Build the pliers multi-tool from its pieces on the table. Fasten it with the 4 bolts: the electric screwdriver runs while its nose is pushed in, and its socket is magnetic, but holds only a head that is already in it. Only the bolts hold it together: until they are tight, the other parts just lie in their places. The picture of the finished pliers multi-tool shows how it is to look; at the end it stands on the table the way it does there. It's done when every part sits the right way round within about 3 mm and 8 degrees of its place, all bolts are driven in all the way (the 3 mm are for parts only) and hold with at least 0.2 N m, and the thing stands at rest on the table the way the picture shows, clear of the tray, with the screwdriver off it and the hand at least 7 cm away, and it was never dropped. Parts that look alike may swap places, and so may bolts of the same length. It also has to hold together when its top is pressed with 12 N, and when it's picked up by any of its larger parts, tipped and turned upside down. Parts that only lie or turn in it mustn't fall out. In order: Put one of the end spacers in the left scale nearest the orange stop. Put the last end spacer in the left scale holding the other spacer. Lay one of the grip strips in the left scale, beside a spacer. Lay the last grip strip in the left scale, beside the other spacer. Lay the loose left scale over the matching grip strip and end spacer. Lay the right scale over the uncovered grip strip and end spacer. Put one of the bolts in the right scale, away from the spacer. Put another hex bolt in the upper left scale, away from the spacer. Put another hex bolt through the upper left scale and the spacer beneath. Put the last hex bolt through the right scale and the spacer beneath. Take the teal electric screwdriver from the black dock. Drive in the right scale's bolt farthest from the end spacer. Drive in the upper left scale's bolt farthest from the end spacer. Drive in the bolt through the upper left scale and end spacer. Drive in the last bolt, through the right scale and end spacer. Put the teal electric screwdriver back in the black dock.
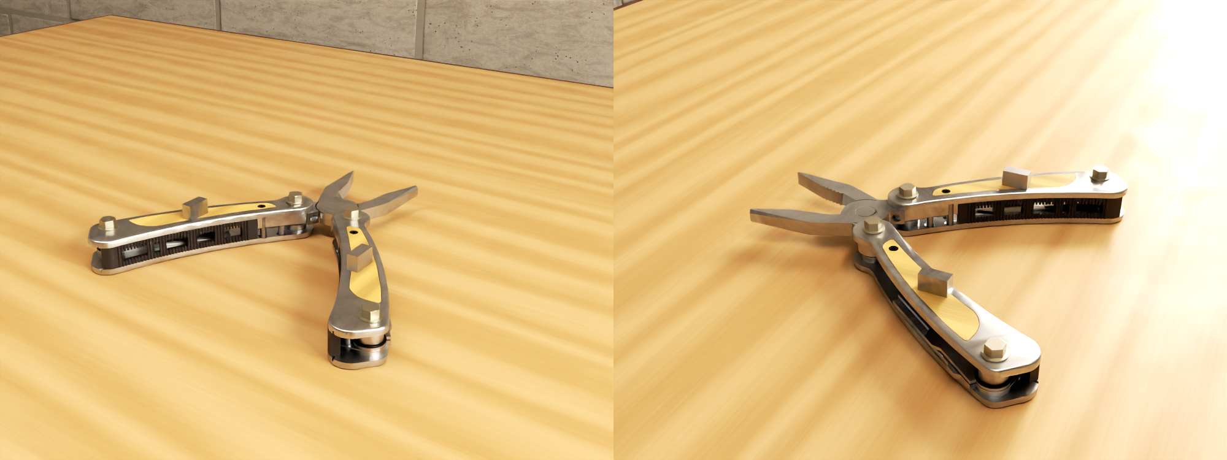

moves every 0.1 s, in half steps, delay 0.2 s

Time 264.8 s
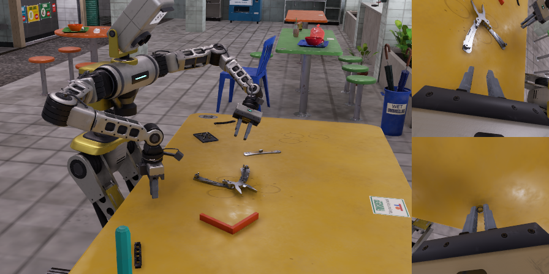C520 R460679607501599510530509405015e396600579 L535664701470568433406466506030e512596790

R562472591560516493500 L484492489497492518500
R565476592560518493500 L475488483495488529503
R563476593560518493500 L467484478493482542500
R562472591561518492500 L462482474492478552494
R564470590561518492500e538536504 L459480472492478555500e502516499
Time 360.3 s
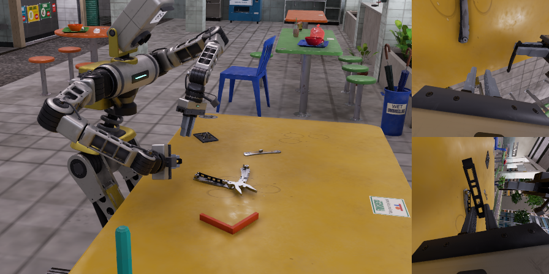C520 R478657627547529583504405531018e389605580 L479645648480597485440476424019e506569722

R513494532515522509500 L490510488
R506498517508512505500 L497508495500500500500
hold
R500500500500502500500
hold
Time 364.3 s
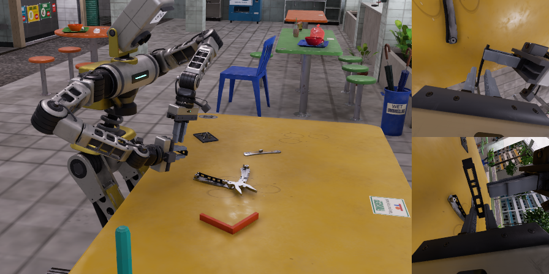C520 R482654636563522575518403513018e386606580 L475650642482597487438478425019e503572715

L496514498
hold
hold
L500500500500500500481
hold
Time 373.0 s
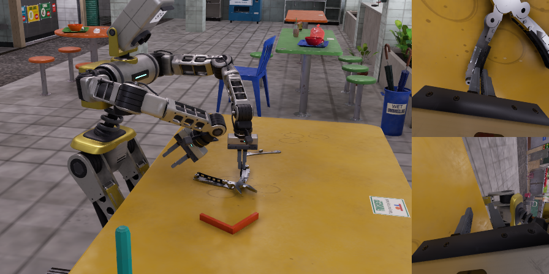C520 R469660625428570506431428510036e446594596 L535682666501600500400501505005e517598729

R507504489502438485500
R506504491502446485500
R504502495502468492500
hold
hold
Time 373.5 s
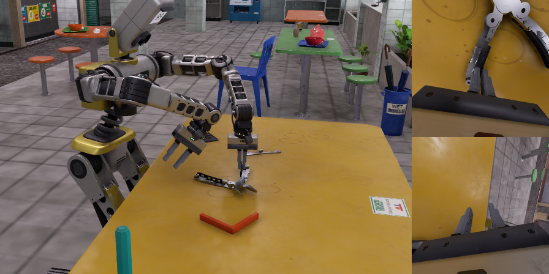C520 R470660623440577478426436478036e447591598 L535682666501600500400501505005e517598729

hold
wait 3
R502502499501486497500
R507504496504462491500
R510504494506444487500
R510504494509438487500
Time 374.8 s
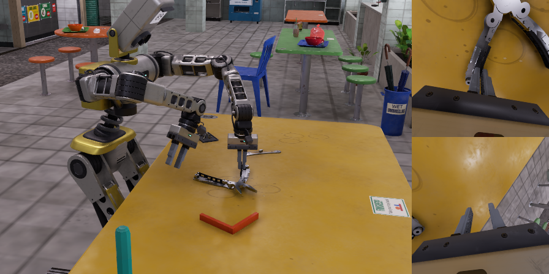C520 R473662621476587457454451426036e443587595 L535682666501600500400501505005e517598729

R510504501514438496500
R511504503515438498500
R508506505516438499500 L500500500
R507504503515438502500
R507504503517438504500
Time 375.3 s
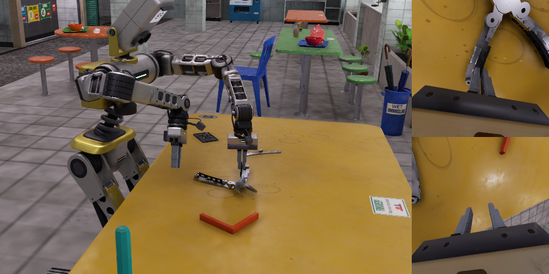C520 R476664621501593462496462407036e432586588 L535682666501600500400501505005e517598729

R505504504515438505500e456500483
R503504505514438508500
R503504505513438509500
R503504505513438509500
R500504504512436511500
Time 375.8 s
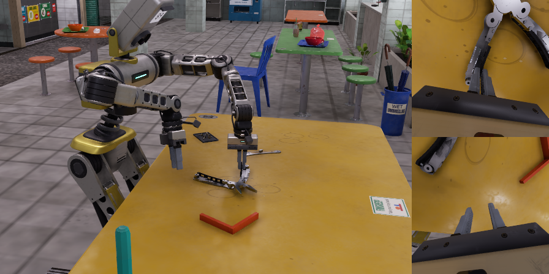C520 R477665623513597480550476417036e422587584 L535682666501600500400501505005e517598729

R499504503510436512500
R499504503509438514500
R499504503507438515500e504496502
R499502503504440514500
R498502501503446512500
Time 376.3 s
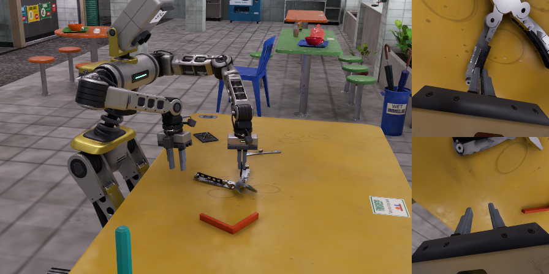C520 R477666624509600496590491456036e419589583 L535682665501600500400501505005e517598729

R498502501502458511500
R498502501503472508500
R500500500500486504500
hold
R500500500
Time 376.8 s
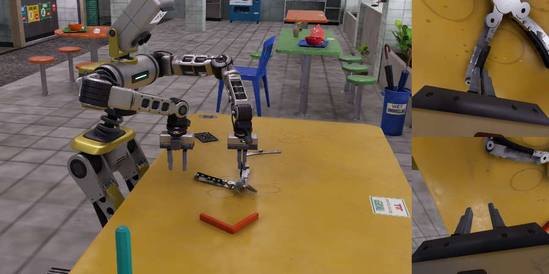C520 R477666624500600501600500493036e421589583 L535682665501600500400501505005e517598729

R500500500500500500500
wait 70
L500502500
L501504497
L502506496
L501508494
L501508494
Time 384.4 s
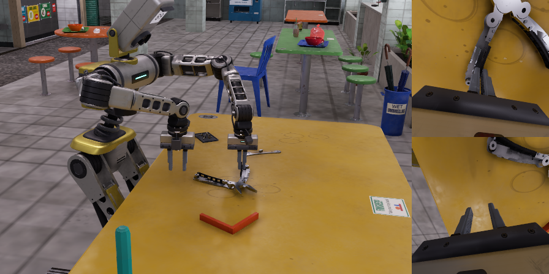C520 R477666624499600500600501495036e421589584 L535683665501600500400501505005e517599729

L502506496
L501506497
L499506498
L500506500
L500504500
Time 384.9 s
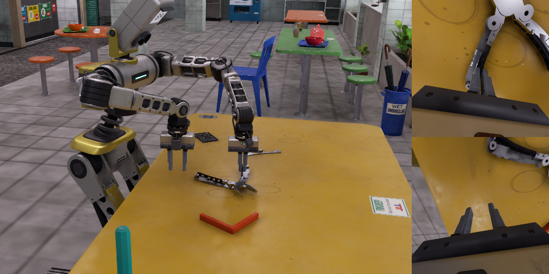C520 R477666624499600500600501495036e421589584 L535685664501600500400501505005e517600727

L500504500
hold
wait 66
L500504500500500500514
L500504500500500500513
hold
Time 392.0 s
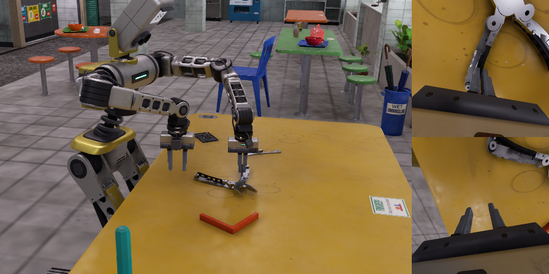C520 R477666624499600500600501495036e421589584 L535685664501600500400501505019e517600727

hold
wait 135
L500498500
L500492500
L500484500
L502472503500494500500
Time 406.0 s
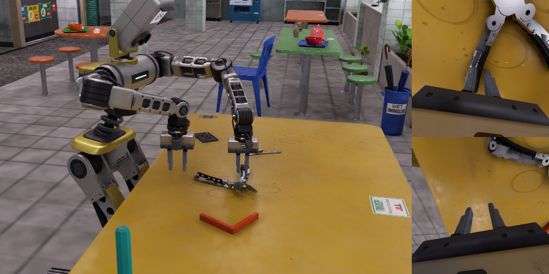C520 R477666624499600500600501495036e421589584 L535685664501600500400501505018e517600728

L505462511500486500500e503466512
L509460522500474500500
L513466532500460500504
L518482543500446500500
L522492550500438500497
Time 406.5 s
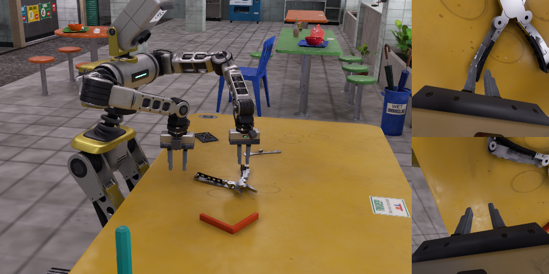C520 R476666624499600500600501494036e421588584 L537676668501600500401501487022e518593732

L524498553501434502500
L524500553501434502500
L522500554500434500500
L522502554500434500500e506500548
L524500553500434500500
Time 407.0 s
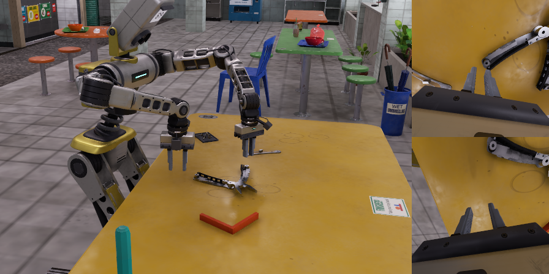C520 R477666624499600500600501495036e421588584 L543675682501600500426500433019e520589743

L522500554500434500504e504502547
L522498554500434500500
L522500554500434500497e501506547
L523502552500434500500e501512547
L524502553501434502500
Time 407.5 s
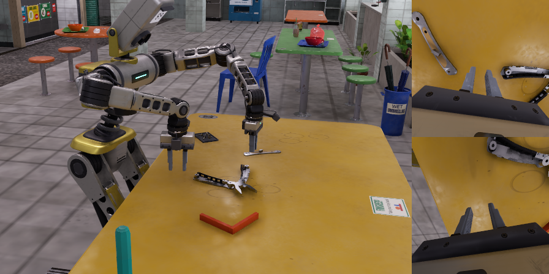C520 R477666624499600500600501495036e421589583 L549675697501600500478500402020e521589756

L524500553501434502500
R500502500 L524502553500434500500e497504540
L523500552500434500500e494512544
L522500554500436500505
L521504548500440500500
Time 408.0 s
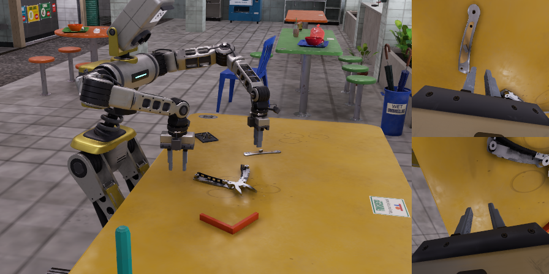C520 R477666624499600500600501494036e421588584 L556675713500600500544500410021e520592767

L518506540500448500497
L515516531500462500500
L509522518500478500500
L504520510502490499500
L500516504
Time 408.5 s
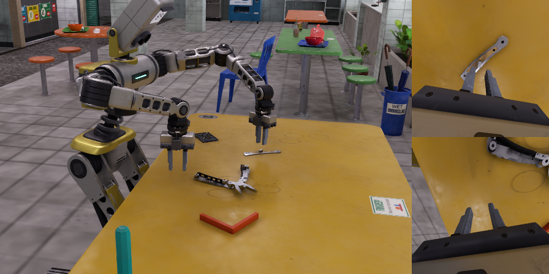C520 R477666624499600500600501495036e421589584 L560678721500600499572500431022e519594773

L500508500500500500500
hold
hold
hold
hold
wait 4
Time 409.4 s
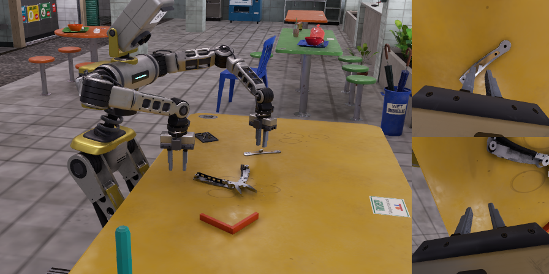C520 R477666624499600500600501495036e421589584 L560680721500600500573500432022e519594772

hold
hold
L500502500
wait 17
L500504500
L500510500
L497522499
L497530499e502526499
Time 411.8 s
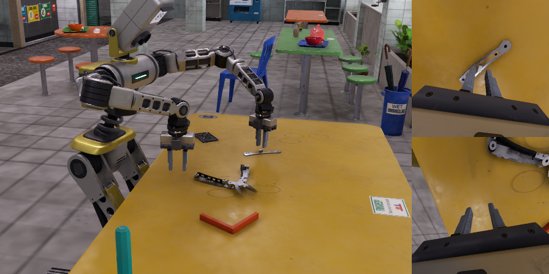C520 R477666624499600500600501495036e421589584 L560681721500600500573500432022e519595772

Re500498500 L498526501
L500516500e500516500
Re503494501 L502508499
L500506500e500508500
Re503492501
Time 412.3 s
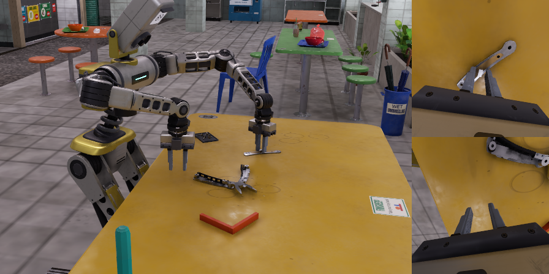C520 R476666624499600500600501494036e421589584 L559687721500600500573500432022e519599772

L498502501501500502478e499506503
L500498500500500500500
hold
hold
hold
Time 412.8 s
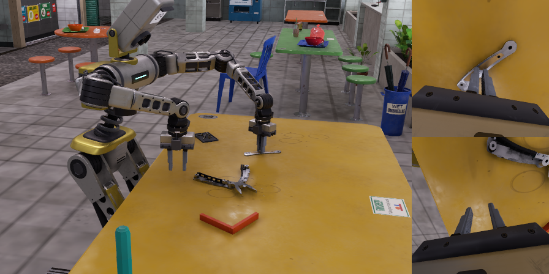C520 R477666624499600500600501495036e421588584 L560686721500600499573500432007e519599772

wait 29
L498498501
L498490501
L500474496500504500500
L497460488500512500500
L490456473500524500500
L484460460500536500500
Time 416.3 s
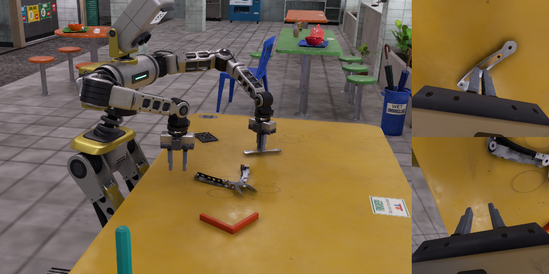C520 R477666624499600500600501495036e421588584 L559682720500600500570500429007e519597772

L480472446500548500500
L477484437500558500500
L475492433500562500500
L475494433500564500500
L475494433500562500500
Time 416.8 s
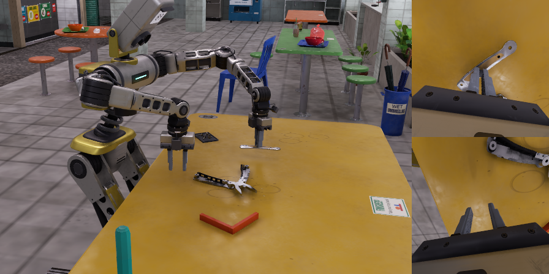C520 R477666624499600500600501494036e421588584 L554675706500600500532500405007e521595764

L475492431500562500500
L474492432500562500500
L474494432497564499500
L476494432497564499500
L476494432500562500500e493500440
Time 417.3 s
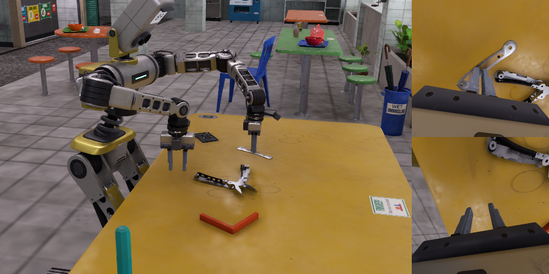C520 R477666624499600500600501495036e421588584 L547674687500600500474500404007e521596751

L474494432500562500500
L474492432500562500500
L475492433500560500500
L477496437499558498500
L481506448499548498500
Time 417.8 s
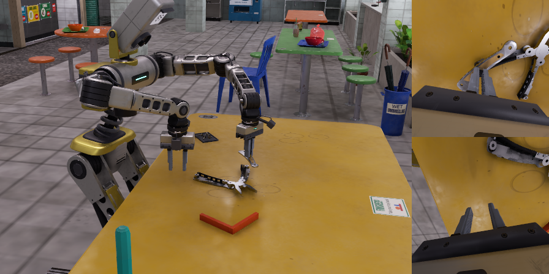C520 R477666624499600500600501495036e421589584 L540672669500600500425500434007e519598735

L487514461498534501500
L492522476498520501500
L496526490500510500500
L501522497
L502516499
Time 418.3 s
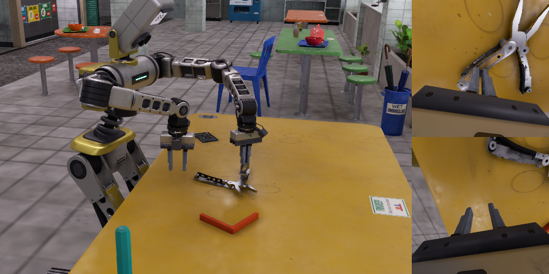C520 R477666624499600500600501495036e421589584 L537676660500600500410500457007e516602727

L500508500
hold
hold
hold
hold
hold
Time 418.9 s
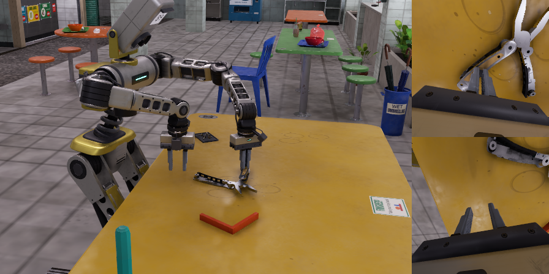C520 R477666624499600500600501495036e421589584 L537679660500600500410500457007e516604726

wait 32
L502502499
L502506499
L500508500501500502500
L501508502
L500508500
L500506500
L500504500
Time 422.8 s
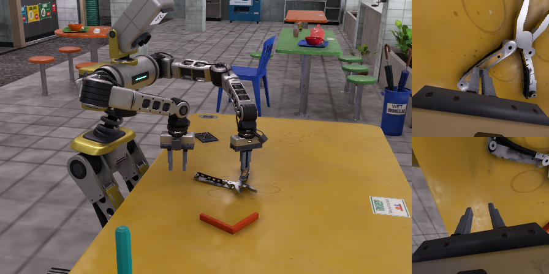C520 R477666624499600500600501495036e421589584 L538681660499600500410499457007e516605725

L500502500
hold
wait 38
L500504500500500500515
hold
hold
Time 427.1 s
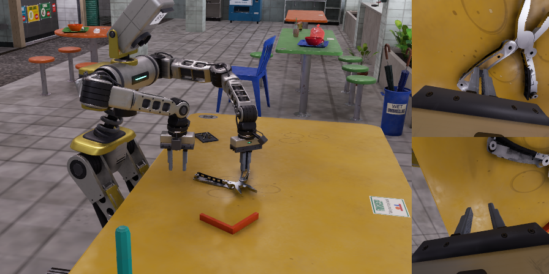C520 R477666624499600500600501495036e421589584 L538681660499600500410500457008e516605725

hold
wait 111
L500496500
L500490500
L500474500
L500460500
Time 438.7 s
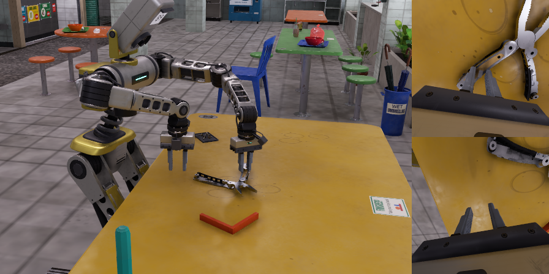C520 R477666624499600500600501495036e421589584 L538681660499600500409500457022e516605725

L500450500
L500446500
L500454500
L500466500
L500482500
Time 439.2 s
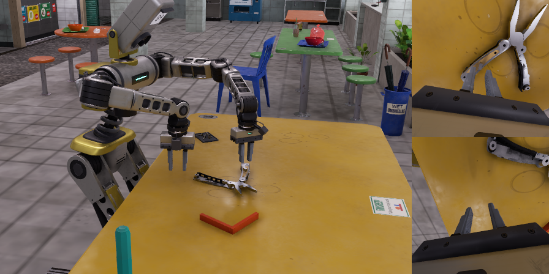C520 R477666624499600500600501495036e421589584 L538670660500600500410500457022e516598727

L500492500
hold
hold
hold
hold
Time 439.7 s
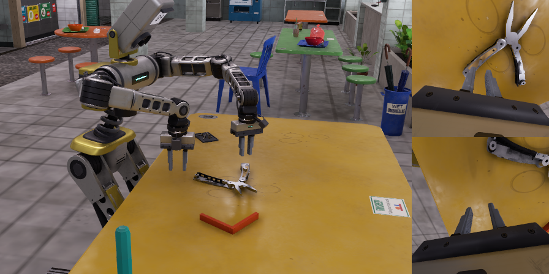C520 R477666624499600500600501495036e421589584 L538666660499600500410500457022e516597727

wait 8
R501500502 L501500502 B500500504
R505500504500498500500 L503500508500498500500 B499500509
R513500509500496500500 L506500517500496500500 B499500516
R515500512500494500500 L509500522500496500500 B498500522
R516500514500494500500 L510500527500494500500 B498500529
R517500515500494500500 L507500526500494500500 B497500535
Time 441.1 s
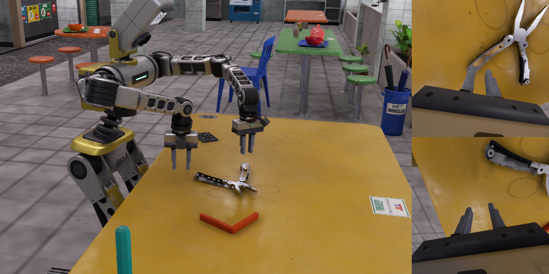C520 R482666628499600500600501501036e429589585 L540666669499600500412500452022e516597735

R517500515500494500500 L507500526500494500500 B497500541
R514500515500494500500 L507500526500494500500 B496500546
R513500513500496500500 L506500525500494500500 B496500551
R511500514500496500500 L503498524500496500500 B495500556
R511500514500494500500 L502500522500496500500 B495499561
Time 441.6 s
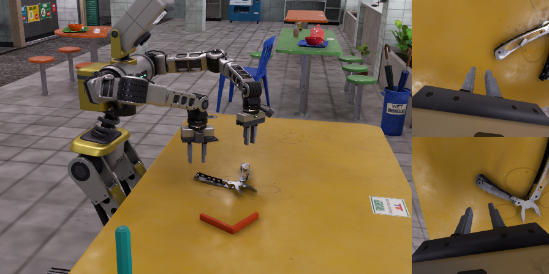C520 R495666645499600500598501522036e451589593 L544666697500600500425500434022e509596758

R510498515 L499500522500494500500 B495499566
R510498515501496497500 L498500520 B494500570
R507500515499496498500 L499500522498496501500 B494500574
R504500514500496500500 L497500518 B494500577
R505500511500496500500 L497500514500496500500 B494499579
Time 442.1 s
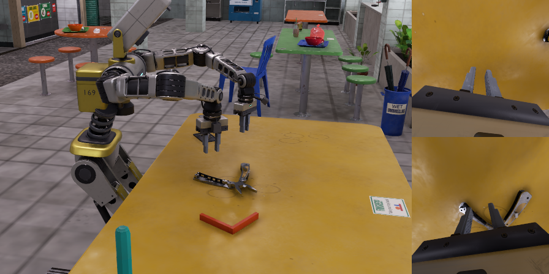C520 R507666673500600500587500549036e479589611 L539666737500600500447499415022e490595787

R504500510 L496500512 B493499582
R501500509500498500500 L496500512 B493499584
R501500509500498500500 L495500510500498500500 B493500585
R501500506 L497500507 B493500586
R500500504 L496500505501498502500 B493500587
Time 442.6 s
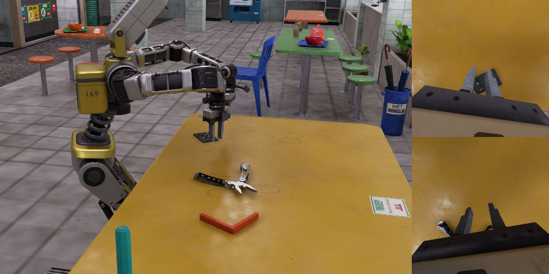C520 R511666708499600500566501575036e503589640 L520666778500600499477499403022e457595811

L498500504 B493499587
B493499586
L502500499 B493499585
L501500497 B493500584
R501500497 L502500496 B494500582
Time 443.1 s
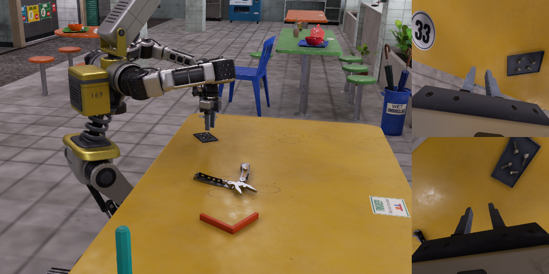C520 R502666740500600499539501592036e517589674 L488666810499600499510499400022e419595821

R501500494 L504500495500502500500 B494499580
R505500492 L508500495 B494499577
R504500491500502500500 L510500494500502500500 B494500574
R504498491500504500500 L512500493500502500500 B494500570
R506500491 L513500494500504500500 B495500566
